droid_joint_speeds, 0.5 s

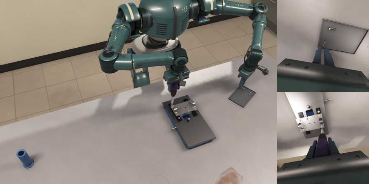R joints 90 35 -87 109 -85 94 -107, 402 -110 183, -6 0 -100, 3 -100 -1, 34. L joints 69 72 -89 109 -103 74 64, 392 349 35, 0 -1 -100, 42 -91 1, 11. Torso joints 354. Base. Camera 1119 -560 1091, -62 23 -75, 35 94 0

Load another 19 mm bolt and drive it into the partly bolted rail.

[0.00, 0.00, 0.00, 0.00, 0.00, 0.00, 0.00, 1.00, 0.00, -0.03, 0.00, -0.05, -0.02, -0.01, -0.13, 0.90, 0.000, 0.000, 0.000, 0.000]
